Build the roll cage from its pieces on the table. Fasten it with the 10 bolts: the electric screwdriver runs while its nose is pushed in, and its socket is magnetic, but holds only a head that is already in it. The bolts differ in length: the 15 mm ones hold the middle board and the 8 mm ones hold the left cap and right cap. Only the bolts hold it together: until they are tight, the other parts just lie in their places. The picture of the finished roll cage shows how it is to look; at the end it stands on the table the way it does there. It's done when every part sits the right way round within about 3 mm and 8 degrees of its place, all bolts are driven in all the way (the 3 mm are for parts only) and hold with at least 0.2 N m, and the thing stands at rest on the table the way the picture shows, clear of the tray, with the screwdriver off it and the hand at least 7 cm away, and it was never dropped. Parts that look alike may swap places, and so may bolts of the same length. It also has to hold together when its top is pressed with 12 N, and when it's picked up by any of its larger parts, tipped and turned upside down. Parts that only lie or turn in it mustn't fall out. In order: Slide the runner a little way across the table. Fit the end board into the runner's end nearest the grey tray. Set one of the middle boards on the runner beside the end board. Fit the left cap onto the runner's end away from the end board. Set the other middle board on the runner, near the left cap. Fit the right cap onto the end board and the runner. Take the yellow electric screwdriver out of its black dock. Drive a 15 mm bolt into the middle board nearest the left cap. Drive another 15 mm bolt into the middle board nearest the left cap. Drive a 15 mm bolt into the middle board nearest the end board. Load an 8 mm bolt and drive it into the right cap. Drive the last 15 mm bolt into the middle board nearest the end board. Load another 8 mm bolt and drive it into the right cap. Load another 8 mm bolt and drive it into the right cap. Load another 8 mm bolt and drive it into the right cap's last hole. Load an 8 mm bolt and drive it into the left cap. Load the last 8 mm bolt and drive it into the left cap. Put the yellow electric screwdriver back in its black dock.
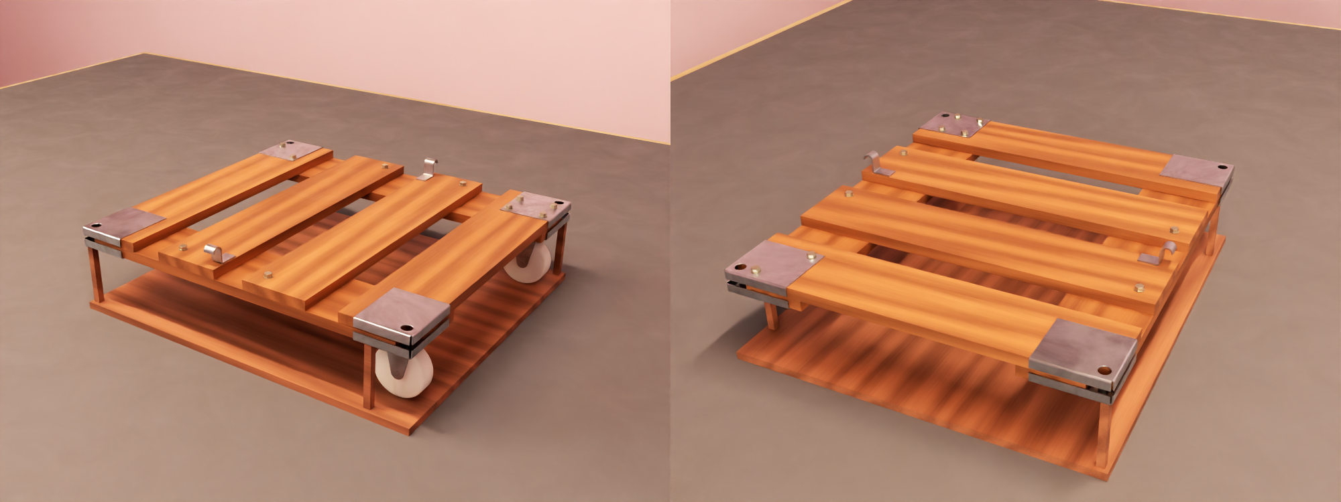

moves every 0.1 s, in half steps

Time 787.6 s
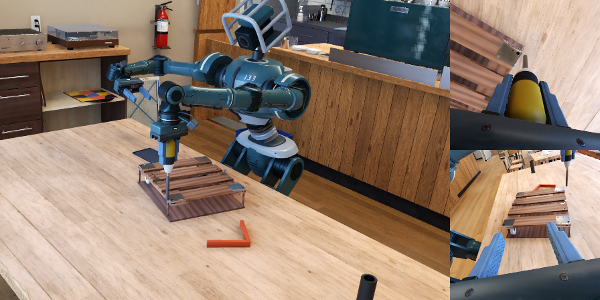C521 R430637726565528430427499432060e432624829 L469649599500600501431500428035e529606644

L501512502
L501504504
L503500503
L505498503
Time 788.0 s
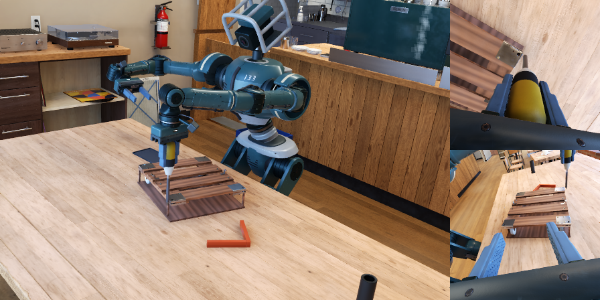C521 R430637726565528430427499432060e432624829 L470651600500600500431500428035e531607642

L505498503
L505498503
L505498503
L503498503
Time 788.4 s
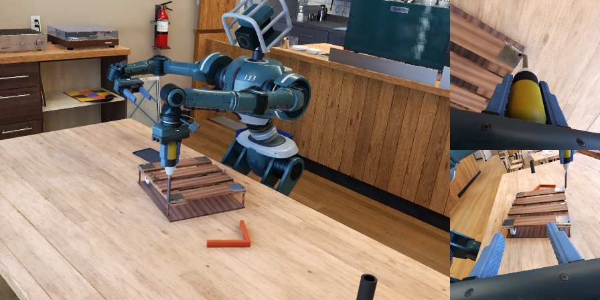C521 R430637726565528430427500432060e432624829 L471651600500600500431500428035e533607640

L506500505
L506500505
hold
L505498503
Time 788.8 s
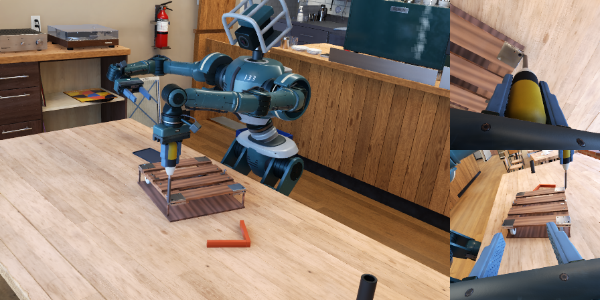C521 R430637726565528430427500432060e432624829 L471652600499600500431499428035e535607639

hold
hold
hold
hold
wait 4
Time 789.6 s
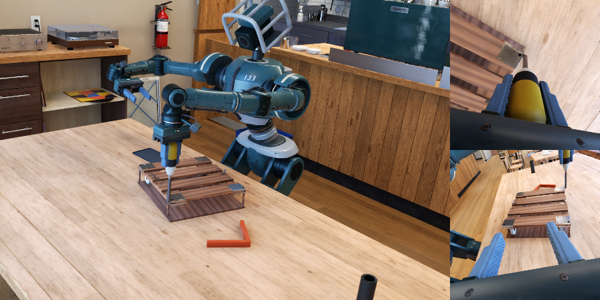C521 R430637726565528430427500432060e432624829 L471652600498600500431499428035e536607639

hold
hold
hold
hold
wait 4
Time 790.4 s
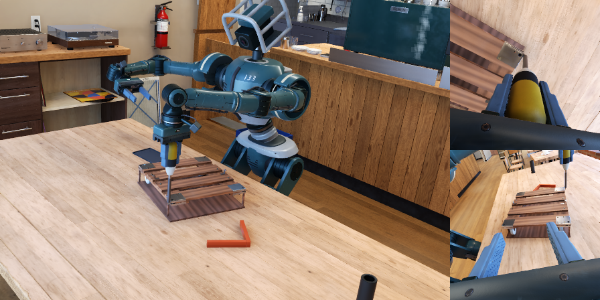C521 R430637726565528430427500432060e432624829 L471652600498600500431499428035e536607639

hold
hold
hold
hold
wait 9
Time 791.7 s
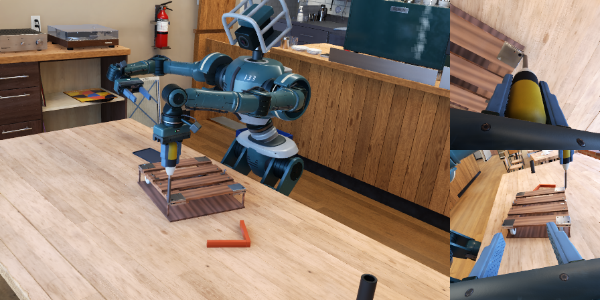C521 R430637726565528430427500432060e432624829 L471652600498600500431499428035e536607639

hold
hold
hold
hold
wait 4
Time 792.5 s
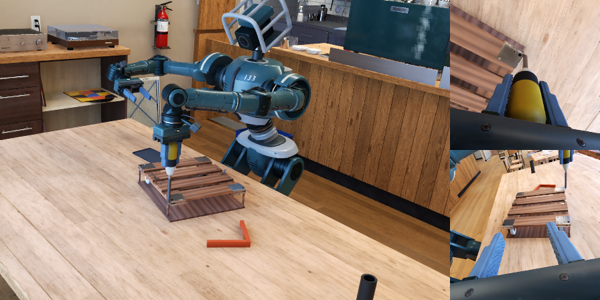C521 R430637726565528430427500432060e432624829 L471652600498600500431499428035e536607639

hold
hold
hold
hold
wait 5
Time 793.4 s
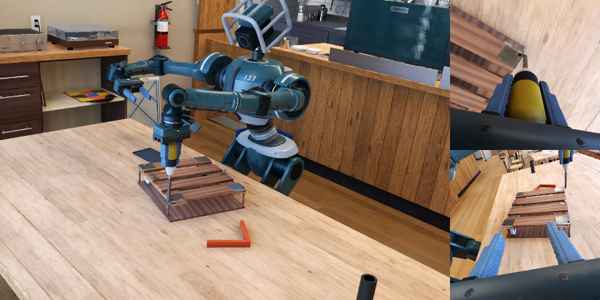C521 R430637726565528430427500432060e432624829 L471652600499600500431499428035e536607639

L506498505
hold
L508498506
L510498507
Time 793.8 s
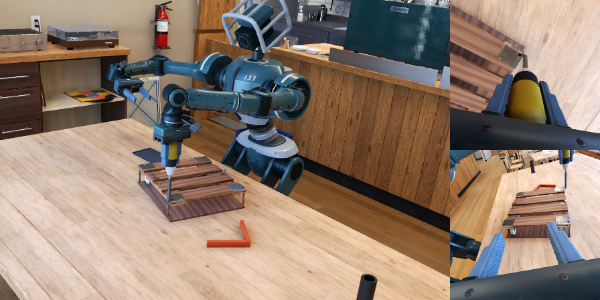C521 R430637726565528430427500432060e432624829 L471652600498600499431498428035e537607638

hold
L510498507
hold
hold
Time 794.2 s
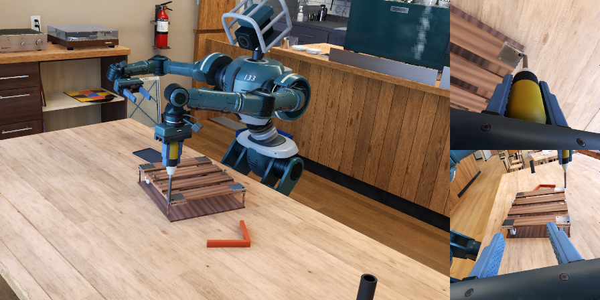C521 R430637726565528430427500432060e432624829 L472651601497600499431497428035e539607637

hold
hold
hold
hold
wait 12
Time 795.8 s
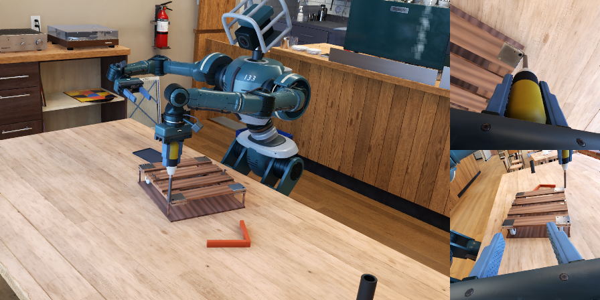C521 R430637726565528430427500432060e432624829 L472651601497600499431497428035e539607637

hold
hold
hold
hold
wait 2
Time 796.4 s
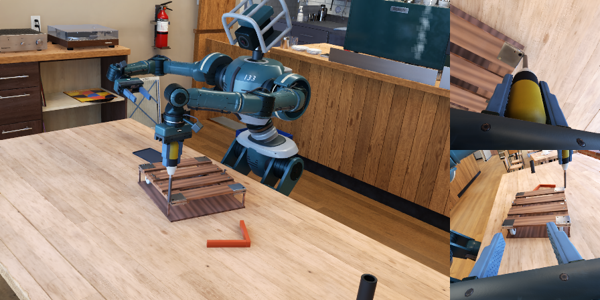C521 R430637726565528430427500432060e432624829 L472651601497600499431497428035e539607637

hold
hold
hold
hold
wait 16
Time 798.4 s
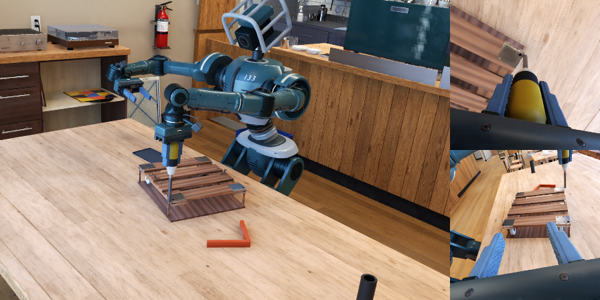C521 R430637726565528430427500432060e432624829 L472651601497600499431497428035e539607637

hold
hold
hold
hold
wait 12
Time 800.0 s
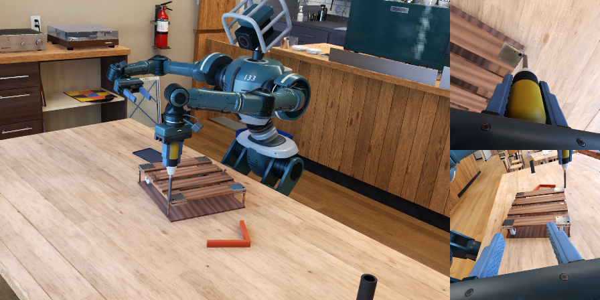C521 R430637726565528430427500432060e432624829 L472651601497600499431497428035e539607637

hold
hold
hold
hold
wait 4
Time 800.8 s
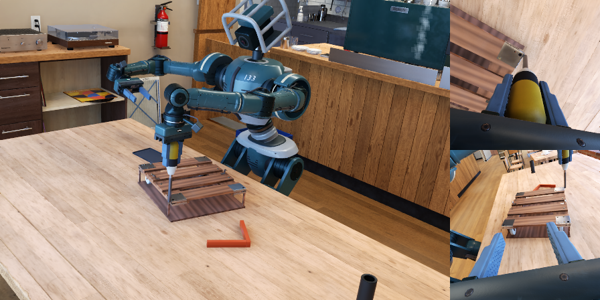C521 R430637726565528430427500432060e432624829 L472651601497600499431497428035e539607637

hold
hold
hold
hold
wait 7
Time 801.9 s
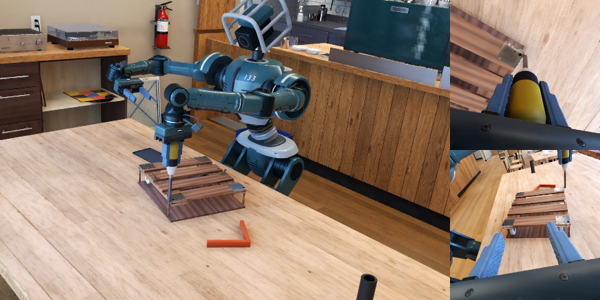C521 R430637726565528430427500432060e432624829 L472651601497600499431497428035e539607637

hold
L505500503504500493500
L502498501506502492500
L500496500
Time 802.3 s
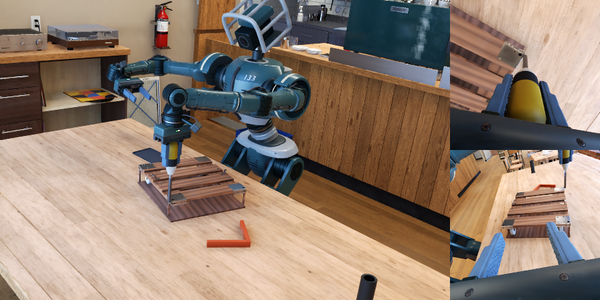C521 R430637726565528430427500432060e432624829 L471651600499600500430499429035e537607638

L499490498504500493500
L501482498504500493500
L510474499
L525468499
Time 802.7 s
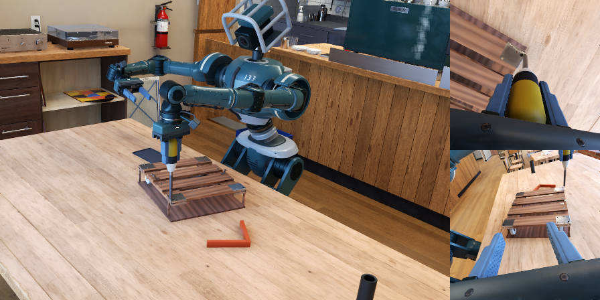C521 R429637726565528430427500432060e432624829 L472648600502600502430503429035e530606643

L549464498
L568464499
L579466498
L579470498
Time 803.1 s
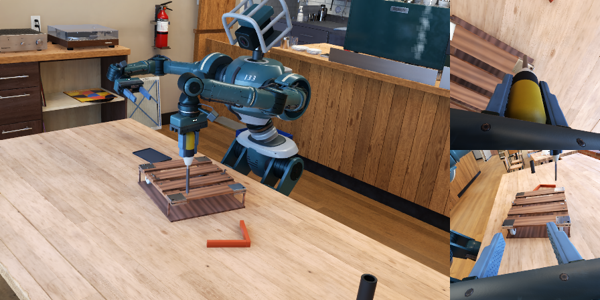C521 R430637726565528430427499432060e432624829 L486641599502600502430503429035e547603634

L577470499
L573472500
L560476499
L541482499
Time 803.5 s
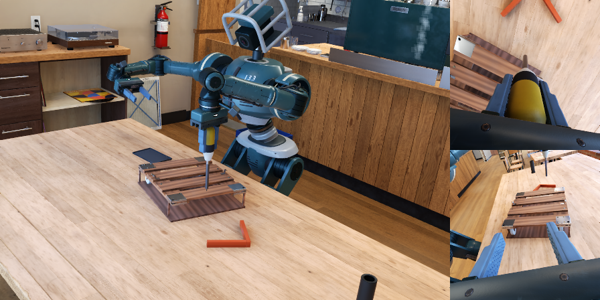C521 R430637726565528430427499432060e432624829 L499637599502600502430503429035e563602630

R500500500 L525486499
hold
hold
hold
hold
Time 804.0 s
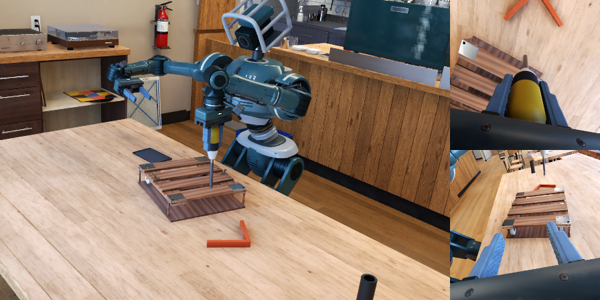C521 R430637726565528430427499432060e432624829 L502635599502600502430503429035e566602629

hold
hold
hold
hold
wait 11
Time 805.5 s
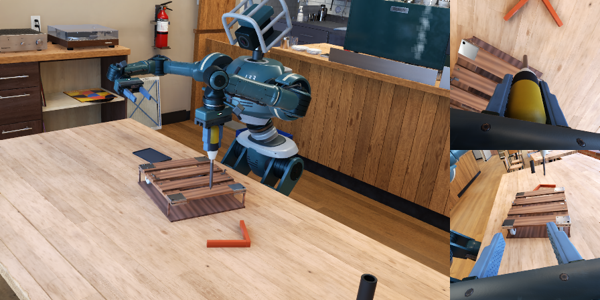C521 R430637726565528430427499432060e432624829 L502635599502600502430503429035e566602629

hold
hold
hold
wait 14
B500503500
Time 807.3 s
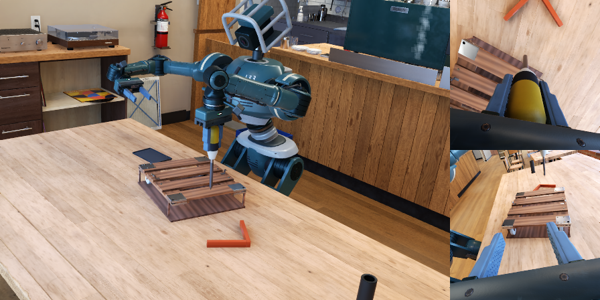C521 R430637726565528430427499432060e432624829 L502635599502600502430503429035e566602629

B501508500
B502513500
B503518500
B503523500
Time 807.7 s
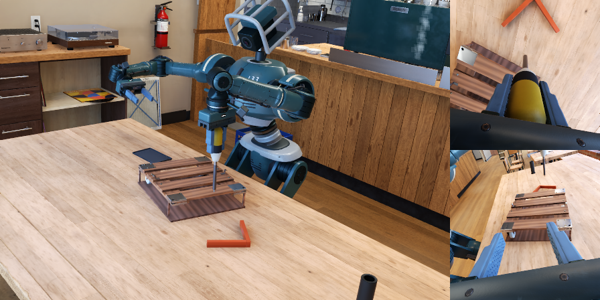C521 R433637721565528430427499432060e434624825 L506635594503600502430503429035e568602625

B503527500
B504531500
B505534500
B505536500
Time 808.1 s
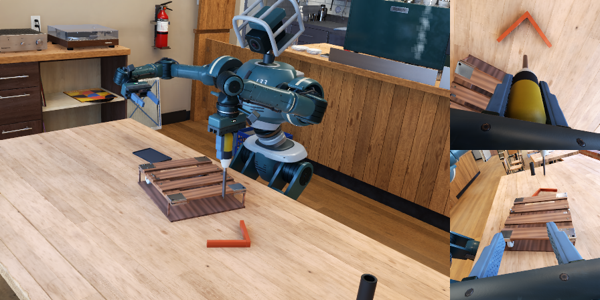C521 R441637710565528430427500432060e442624815 L514635583502600502430503429035e576602615

B505537500
B505538500
B505537500
B504537499
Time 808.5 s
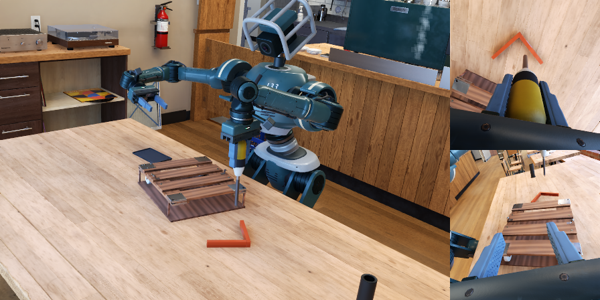C521 R450637697565528430427500432060e451624802 L523635570502600502430503429035e585602602

B504535499
B504533500
B504530500
B504526500
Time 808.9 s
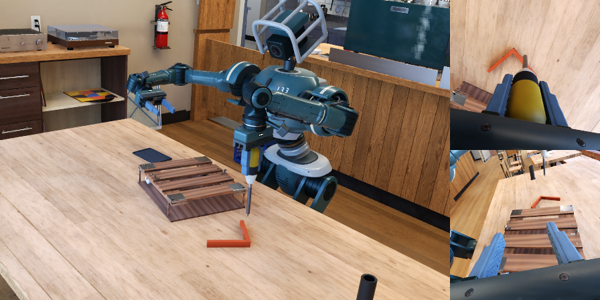C521 R458637686565528430427500432060e460624790 L531635559502600502430503429035e593602590

B503522500
B502518500
B502513500
B501507500
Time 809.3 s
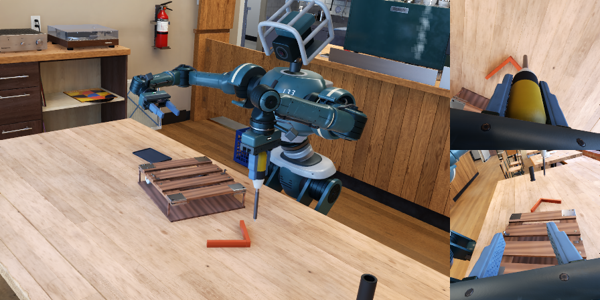C521 R462637680565528430427499432060e464624784 L535635553502600502430503429035e598602584

hold
hold
hold
hold
hold
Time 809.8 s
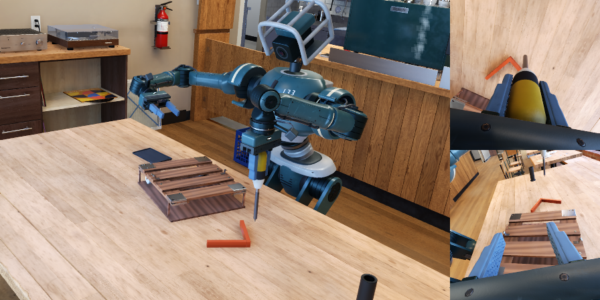C521 R462637680565528430427499432060e464624783 L535635553502600502430503429035e598602583

hold
hold
hold
hold
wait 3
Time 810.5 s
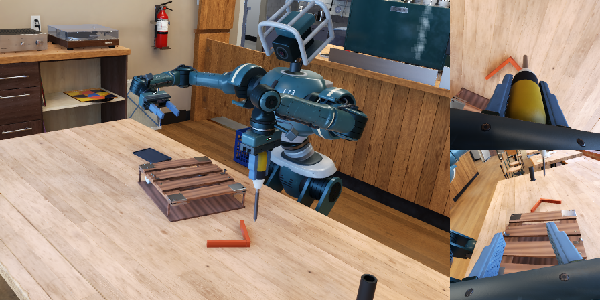C521 R462637680565528430427499432060e465624783 L535635553502600502430503429035e598602583

hold
hold
hold
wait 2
R502502493502500501500
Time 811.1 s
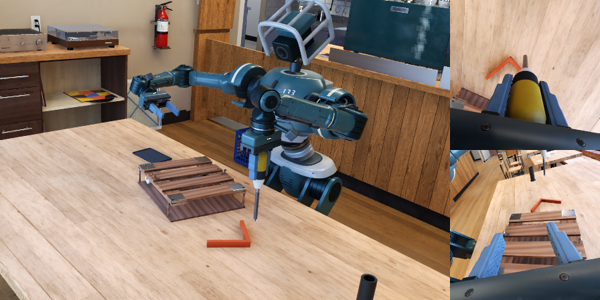C521 R462637680565528430427500432060e465624783 L535635553502600502430503429035e598602583

R504508484507500504513
R508518464515500510500
R513528444523502516500
R518534426530502518500
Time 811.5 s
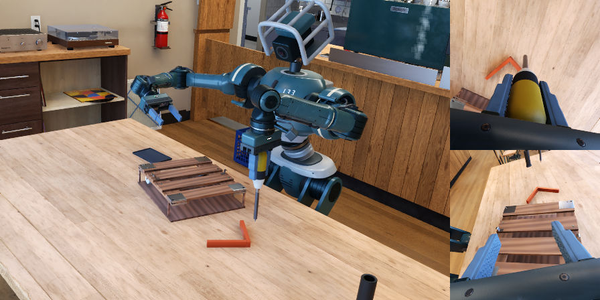C521 R464641671562542434426502432073e461625778 L535635553502600502430503429035e598602583

R520538419535504521500
R519544415538504524500
R517546414539504526500
R515542416537504527500
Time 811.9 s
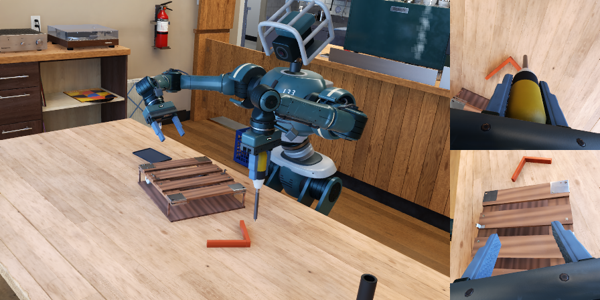C521 R468651653551569448424508436073e454624758 L535635553502600502430503429035e598602583

R515538421534506525500e487466389
R517536422534506525500
R518536420534506525500
R517538416535508527500
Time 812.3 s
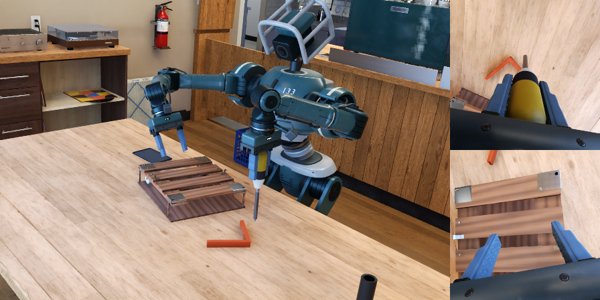C521 R472658636535588467420510441073e453617733 L535635553502600502430503429035e599602583

R515536415536508529500
R516532418536508529500
R515532421533508528500
R512530428531506527500
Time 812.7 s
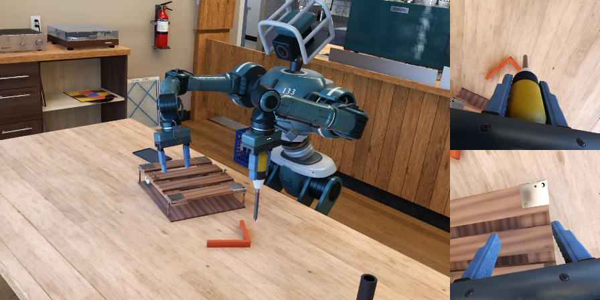C521 R475665618515598489415507448073e463612703 L535635553502600502430503429035e599602583

R511528437528506523500
R509520454520504517500
R506512471512502511500
R502506487504502507500
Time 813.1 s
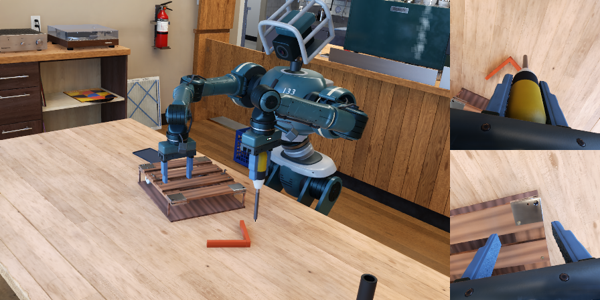C521 R476669610503600502413504451073e479612685 L535635553502600502430503429035e599602583

hold
R500500500500500500500
hold
hold
hold
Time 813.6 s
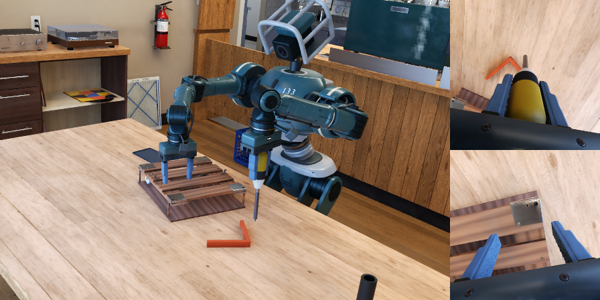C521 R477669610503600502413504451073e480612684 L535635553502600502430503429035e599602583

hold
hold
hold
hold
hold
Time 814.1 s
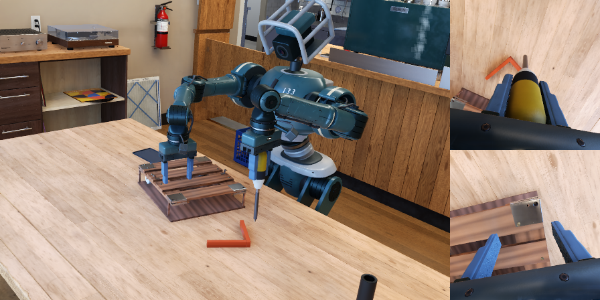C521 R477669610503600502413504451073e480612684 L535635553502600502430503429035e599602583

hold
R500500500
hold
hold
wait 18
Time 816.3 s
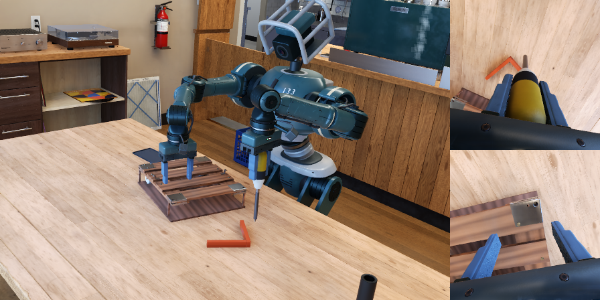C521 R477669610503600502413504451073e480612684 L535635553502600502430503429035e599602583

hold
hold
hold
hold
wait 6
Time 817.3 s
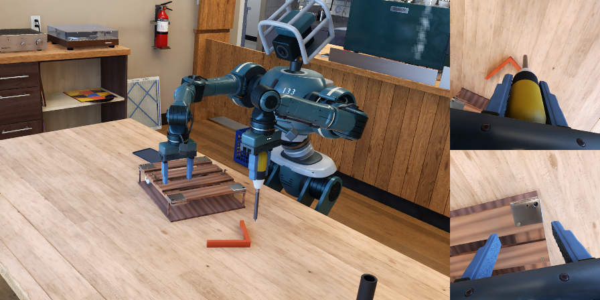C521 R477669610503600502413504451073e480612684 L535635553502600502430503429035e599602583

hold
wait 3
R502504499
R504512499
R506524498
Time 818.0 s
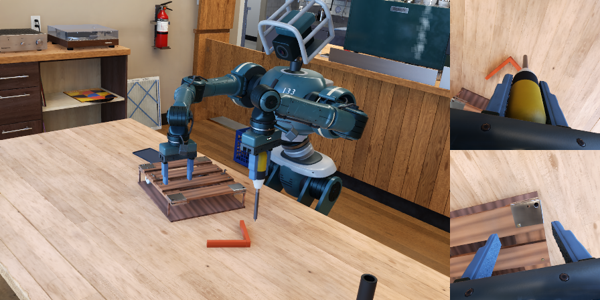C521 R477670609503600502413504451073e480613683 L535635553502600502430503429035e599602583

R509538495
R509544495500498500500
R508542493
R505532494
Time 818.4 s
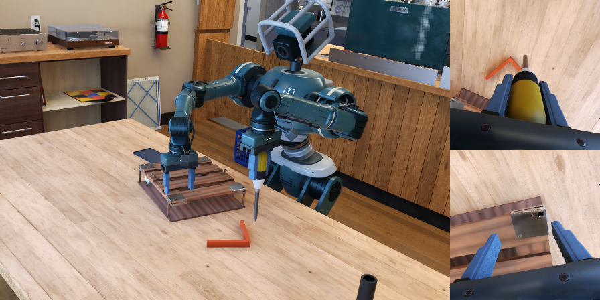C521 R478677609503600502413504451073e482617682 L535635553502600502430503429035e599602583

R503524497
R500516500
R500510500
hold
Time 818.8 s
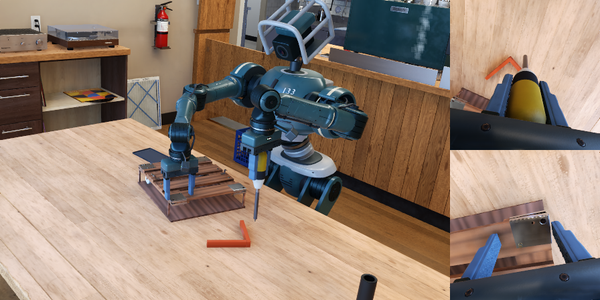C521 R479682608503600502413504451073e482619681 L535635553502600502430503429035e599602583

hold
R500500500
hold
hold
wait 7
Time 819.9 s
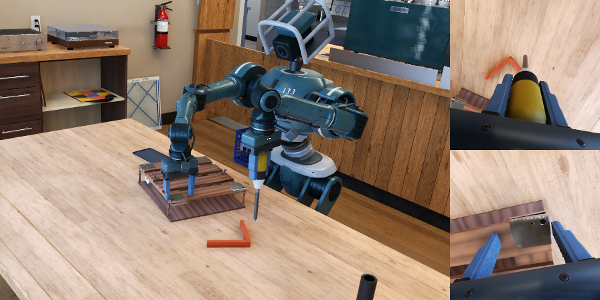C521 R479683608503600502413504451073e482619681 L535635553502600502430503429035e599602583

hold
hold
hold
hold
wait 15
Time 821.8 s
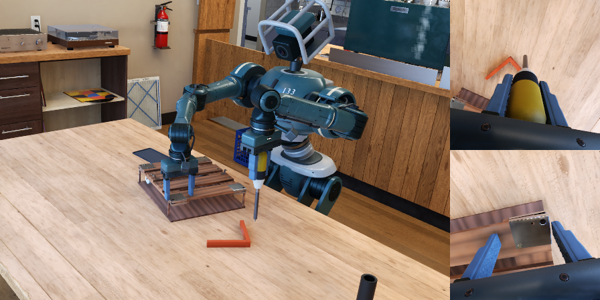C521 R479683608503600502413504451073e482619681 L535635553502600502430503429035e599602583

hold
hold
hold
hold
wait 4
